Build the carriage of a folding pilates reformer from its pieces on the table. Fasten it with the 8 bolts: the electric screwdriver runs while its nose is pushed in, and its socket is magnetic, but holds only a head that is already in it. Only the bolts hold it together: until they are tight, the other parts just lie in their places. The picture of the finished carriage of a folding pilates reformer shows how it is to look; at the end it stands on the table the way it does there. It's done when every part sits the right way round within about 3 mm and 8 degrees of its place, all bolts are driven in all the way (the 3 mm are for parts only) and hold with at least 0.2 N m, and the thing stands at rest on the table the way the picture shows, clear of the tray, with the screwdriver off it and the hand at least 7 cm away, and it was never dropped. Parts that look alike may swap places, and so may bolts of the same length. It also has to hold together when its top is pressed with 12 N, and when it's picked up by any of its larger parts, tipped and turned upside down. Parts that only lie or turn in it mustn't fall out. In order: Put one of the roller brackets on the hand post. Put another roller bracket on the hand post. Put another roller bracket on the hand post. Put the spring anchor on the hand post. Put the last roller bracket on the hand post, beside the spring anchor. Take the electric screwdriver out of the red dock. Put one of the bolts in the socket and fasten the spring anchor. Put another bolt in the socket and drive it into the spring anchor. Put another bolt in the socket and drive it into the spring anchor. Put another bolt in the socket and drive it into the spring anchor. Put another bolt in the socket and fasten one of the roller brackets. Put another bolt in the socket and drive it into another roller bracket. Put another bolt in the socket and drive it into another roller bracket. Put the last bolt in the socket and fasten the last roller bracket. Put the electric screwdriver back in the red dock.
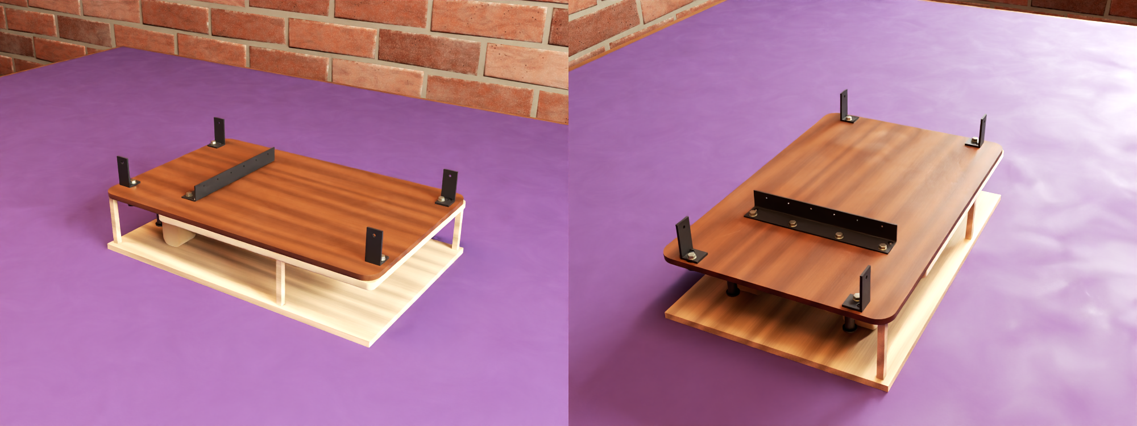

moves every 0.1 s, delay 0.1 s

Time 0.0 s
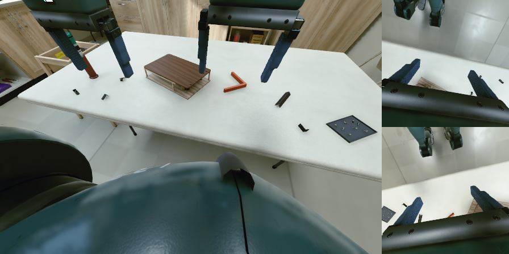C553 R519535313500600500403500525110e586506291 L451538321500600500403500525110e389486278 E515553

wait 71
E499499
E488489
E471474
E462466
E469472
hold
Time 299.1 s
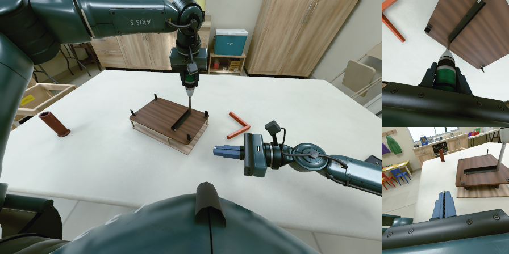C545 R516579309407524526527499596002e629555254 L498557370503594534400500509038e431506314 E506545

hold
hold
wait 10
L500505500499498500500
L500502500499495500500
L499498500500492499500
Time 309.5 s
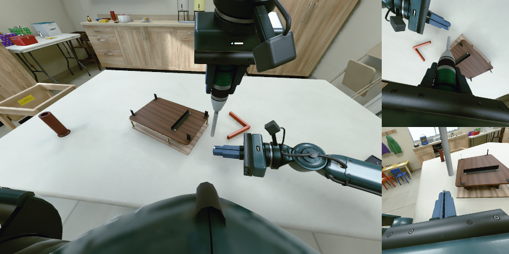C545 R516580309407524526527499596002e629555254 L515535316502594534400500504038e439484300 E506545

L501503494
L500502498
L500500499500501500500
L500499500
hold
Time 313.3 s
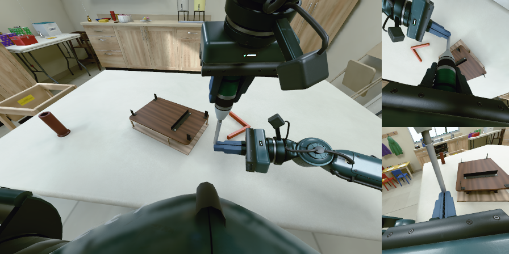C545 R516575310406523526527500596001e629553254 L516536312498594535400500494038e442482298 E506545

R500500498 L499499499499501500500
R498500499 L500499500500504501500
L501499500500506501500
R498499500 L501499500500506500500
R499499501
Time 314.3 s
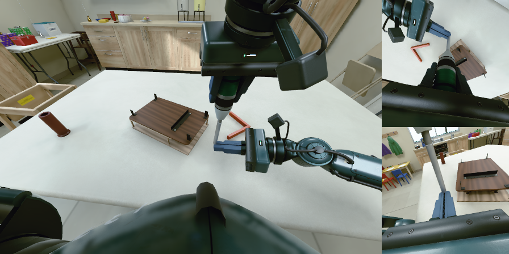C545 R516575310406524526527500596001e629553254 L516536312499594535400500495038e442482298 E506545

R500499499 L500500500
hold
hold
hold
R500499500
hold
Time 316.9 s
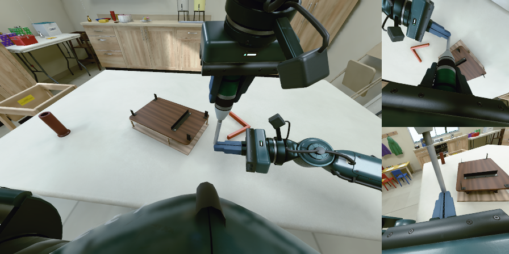C545 R516574309406524526527500596002e630552254 L516536312498594534400500495038e442482298 E506545

hold
hold
hold
R501501500 L500498500
R502502499 L500496500
R505503498 L499495501
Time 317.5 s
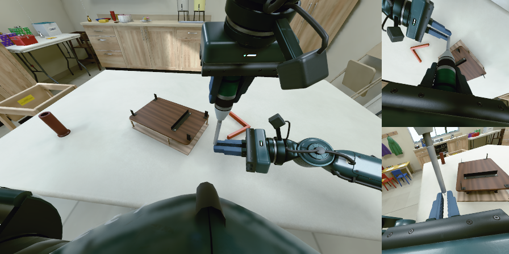C545 R516574309406524526527499596010e630553254 L516536312498594534400500495038e442482298 E506545

R509502497 L497494504
R516500496 L492495511500502500500
R523499495499500498503 L486497519500503500500
R530500495496501495500 L479502528500503500500
R536501495493502491497 L475505535500503500500e474512508
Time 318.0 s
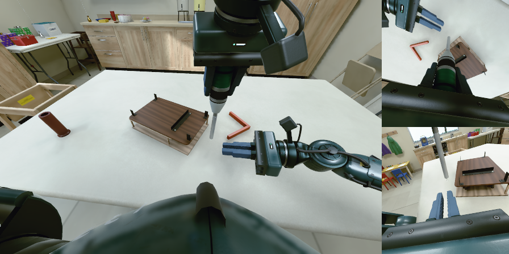C545 R523575308407525526527500596012e632551246 L512534317499594534400500497038e437483299 E506545

R542505495490502486500 L474507538500504500500
R545509496487503482500 L474506538500504500500
R547511498485505480500 L474507539500504500500
R549511500485506480500 L474507539500504500500
R550511500486506481500 L475508535501504500500e482513503
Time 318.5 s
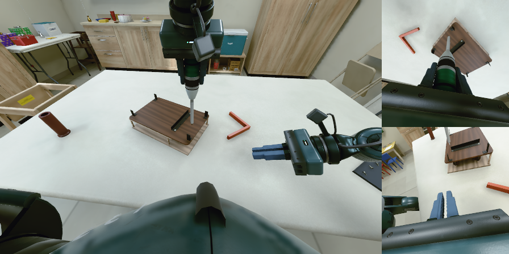C545 R546578305419554523534511593007e634540232 L498538338502594534400501504038e424492304 E506545

R550511499487507481500 L479509529501504500500
R550510497488508482500 L486512520
R551509497488508482500 L491516513500501500500
R552508498489508483500 L497517506
R552508499490509484500 L499516502
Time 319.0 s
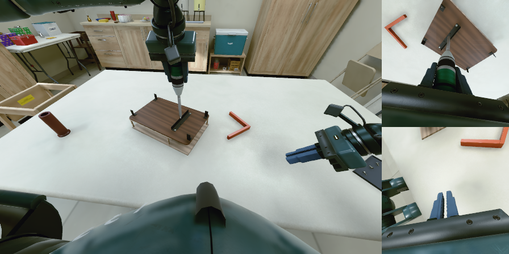C545 R574584304446583516552518584007e634537227 L488545352504594534400501510038e416499306 E506545

R551509499491510486500 L501511499
R549509498492510486500 L501506499
R549509498493509487500 L500502500
R550508498494509488500
R550508498494510489500
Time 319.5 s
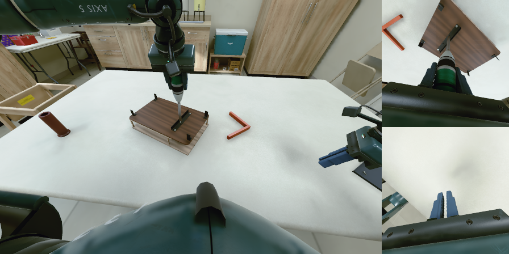C545 R602588303472596508570514570007e634536225 L488551352504594534400501510038e416502307 E506545

R549508499495510490500
R548508499496510491500
R547507499496510491500
R547507498497510492500
R546507498498510494500
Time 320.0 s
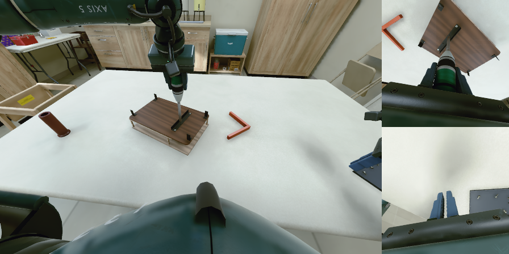C545 R629592302491600503584506554007e634536226 L488551352504594534400501510038e416502307 E506545

R542509498498509495500
R536512499499507496500
R525514500499505497500
R515514500500503498500
R507511499500502499500
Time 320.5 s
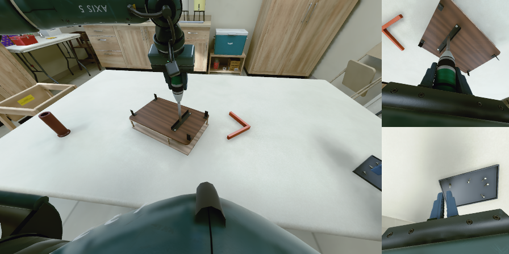C545 R650598302499600500591501541007e634537228 L488551352504594534400501510038e415502307 E506545

R502508499500501499500
R500505500
hold
hold
hold
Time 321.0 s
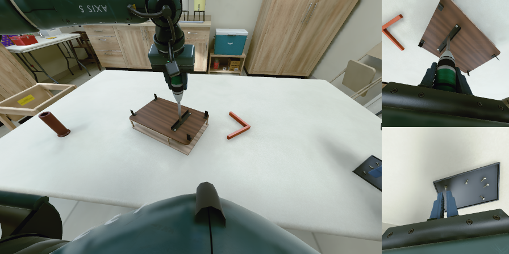C545 R652602301500600500592500539007e634538229 L488551352504594534400501510038e416502307 E506545

hold
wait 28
R500500500500501500500 L500500499
R500501500500503500500
R501504500500505500500 L500501500
R501506500500506500500 L500503500
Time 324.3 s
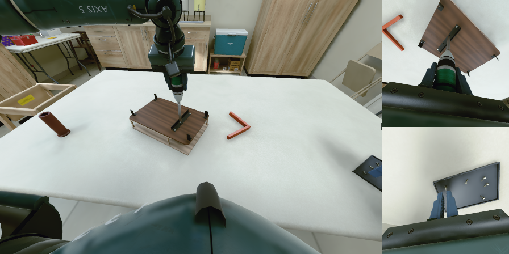C545 R652602302500600500593500537007e634538229 L488551352504594534400501510038e415502307 E506545

R501506501500506500500 L500504499
R501506500500506500500 L499503499
R500507500500504500500 L499502500
R500506500500502500500 L500501500
R500505500
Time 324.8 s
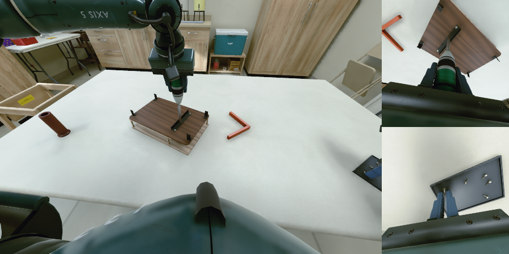C545 R652606302500600500596500527007e634539230 L488553352504594534400501510038e415502308 E506545

R500504499 L500500500
R500503500 L500500500
R500502500 L500501499
hold
L500500500
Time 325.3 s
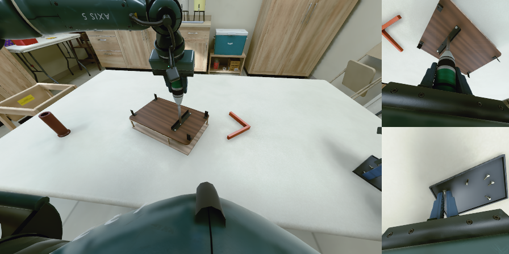C545 R652607302500600500596500527007e634539230 L488554352504594534400500510038e415503308 E506545

L500500500
hold
L500500500
hold
hold
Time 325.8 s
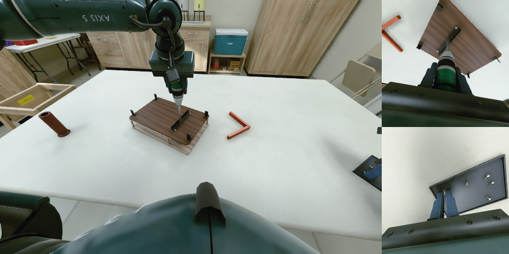C545 R652607302500600500596500527007e634539230 L488555352504594534400501510038e415503308 E506545

hold
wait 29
R500502500500500500493
hold
hold
R501502500
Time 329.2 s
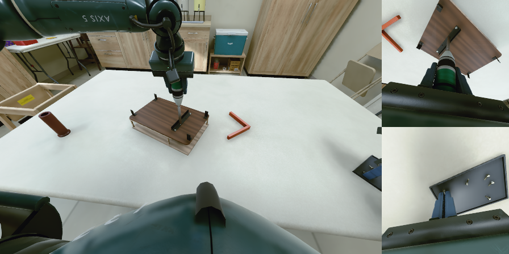C545 R652607302500600500596500527002e634539230 L488555352504594534400501510038e415503308 E506545

R501501500
R501497500
R500492500 L500500499
R494485501501499503500 L500501499
R487481501502497506500 L500501500
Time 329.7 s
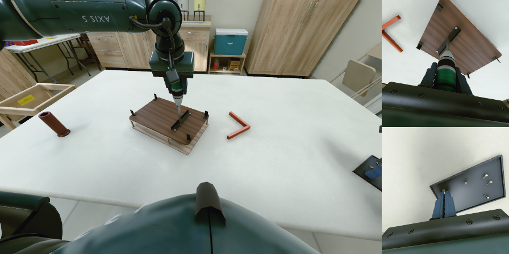C545 R652605302499600500596500527002e634539229 L488555352504594534400500510038e415503308 E506545

R476482502504495511500 L500502500
R465486502506493515500 L500503500
R455490503508491519500 L500505500
R448492503508489521500 L500506500
R445493505509489521500 L500506500
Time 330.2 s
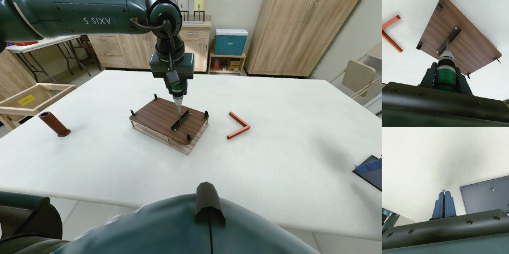C545 R633597303473596509589521540002e634535225 L488556352504594534400500510038e415503308 E506545

R445493506510490520500 L500507500
R445492505511491519500 L500507500
R445491504512491517500 L500508500
R447491503512491516500 L500509500
R448492504512491516500
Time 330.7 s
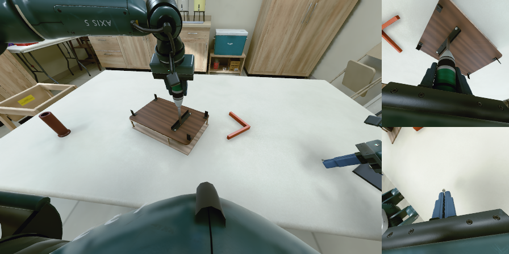C545 R603592305440578518569538562002e633533222 L488556352504594535400500510038e415504309 E506545

R449493504512492514500 L500510500
R449492503512493513500
R448492503512493512500
R448494503512493511500
R449493502513494510500
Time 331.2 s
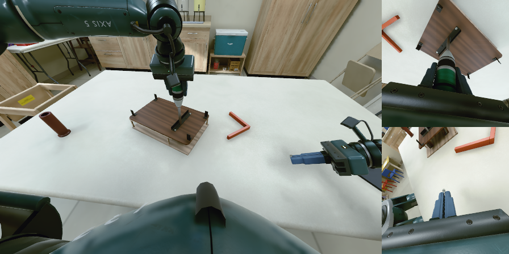C545 R575588307420556523548537579002e633535224 L488556352504594535400500510038e415504309 E506545

R450492502513495509500
R451493504512495508500
R452495504512495507500
R452494503512496505500
R451493503512497505500
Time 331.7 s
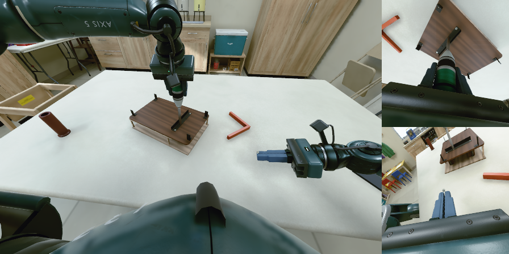C545 R547584308411537525535523591002e634541232 L488557352504594535400500510038e415504308 E506545

R451493503512497504500e496518529
R452494502511497503500
R455493503510497502500
R462494504509498501500
R474496503507499500500
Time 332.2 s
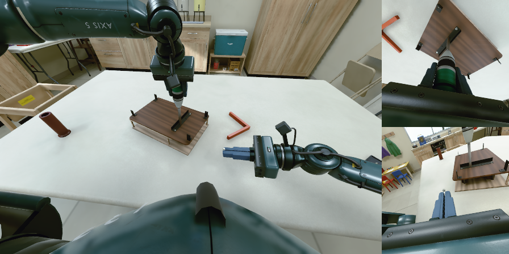C545 R521581309407525527529505596002e631552248 L488557352504594535400500510038e415504309 E506545

R485498501504499500500
R494499501
hold
hold
R500501500
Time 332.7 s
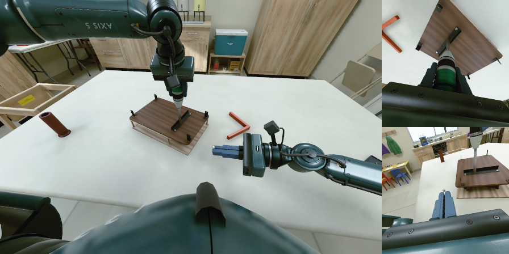C545 R515580310407524527528499596002e629554255 L488557352504594535400500510038e415504309 E506545

hold
hold
hold
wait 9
L500505501499499500500
L500503501499497500500
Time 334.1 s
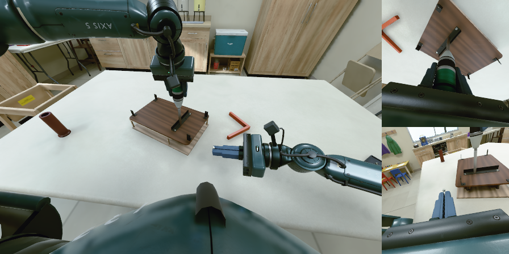C545 R515580310407524527528500596002e629554255 L488557352504594535400500509038e415504309 E506545

L499499501499493500500
L499496500500491500500
L500497500500498500500
L501497500500507500500
L500496500500501500500
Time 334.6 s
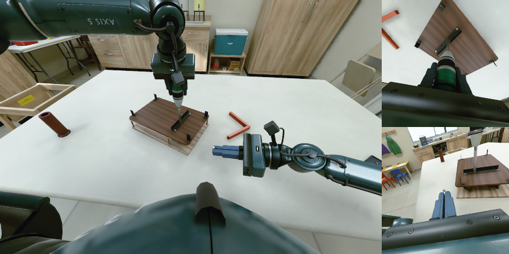C545 R515580309407524527528500596002e629554254 L487556352501594534400500503038e416503308 E506545

L499495499500492500500
L500496499500497500500
L501498500500506500500
L501499500500504500500
L502498500501498500500
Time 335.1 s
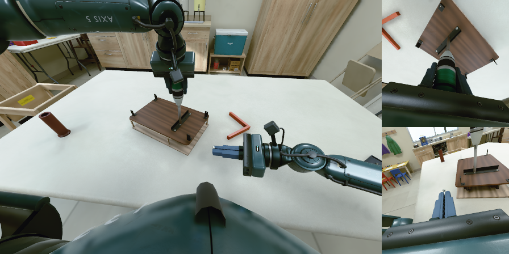C545 R515580309407524527528500596002e629554254 L488555352502594534400501505038e416503308 E506545

R500500500 L504498501501497500500
L505498502
L505499502
L504499502
hold
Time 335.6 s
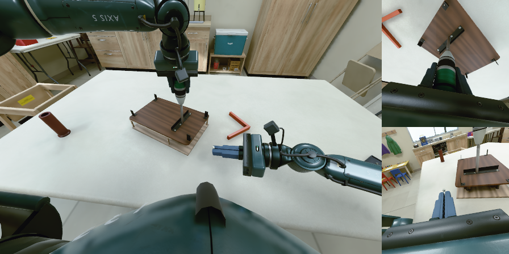C545 R515580310407524527528500596002e629554255 L490555353501594534400500502038e418503309 E506545

hold
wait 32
L500495499
L501491499
L501484499
L502480497
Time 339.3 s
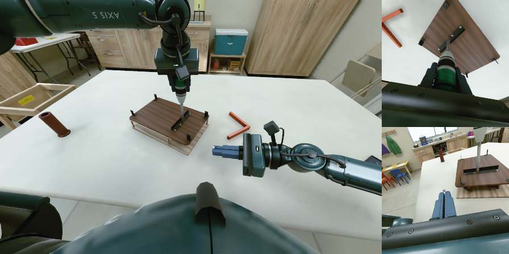C545 R515580310407524527528500596002e629554255 L490553353501594534400501502038e419502309 E506545

L506477491e506487494
L510478484
L516482475
L519486468
L522488464499499500500
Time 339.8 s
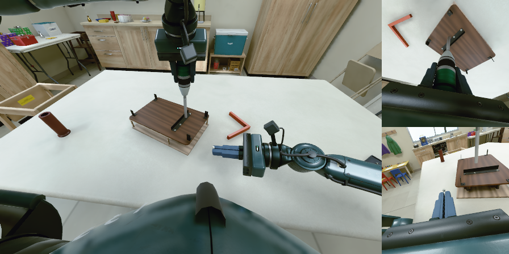C545 R515580309407524527528500596002e629554255 L495542346501594535400501502038e422496306 E506545

L523489463
L523490462e519484492
L523491461
L522492462
L520493465
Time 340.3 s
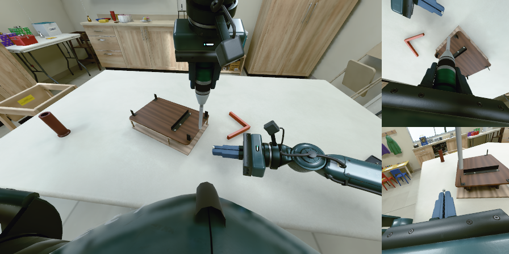C545 R515580310407524527528500596002e629554255 L507537326501594534400500501038e432488303 E506545

L516497473
L512500481
L508502489500500500500
L504502495
L501501498
